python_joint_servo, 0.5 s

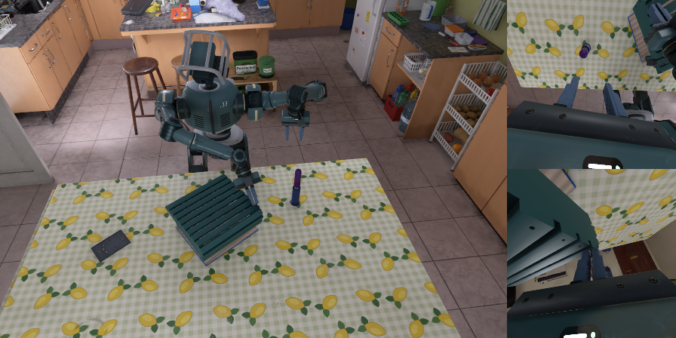R joints 108 -9 -116 80 -117 51 -84, 545 166 190, 66 27 -70, -27 96 12, 6. L joints 136 63 -103 97 -66 115 26, 388 352 404, 0 0 -100, -18 -98 0, 46. Torso joints 353. Base. Camera 1468 93 1283, -72 6 -70, 9 100 -2
right.servo_j([1.877, -0.165, -2.032, 1.394, -2.043, 0.886, -1.470])
right.gripper.move(0.006)
left.servo_j([2.372, 1.107, -1.802, 1.693, -1.145, 2.007, 0.458])
left.gripper.move(0.046)
torso.move(0.353)
base.move(0.000, 0.000, 0.000)

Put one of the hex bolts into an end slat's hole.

right.servo_j([1.877, -0.164, -2.033, 1.399, -2.046, 0.886, -1.466])
right.gripper.move(0.021)
left.servo_j([2.371, 1.105, -1.802, 1.691, -1.145, 2.007, 0.457])
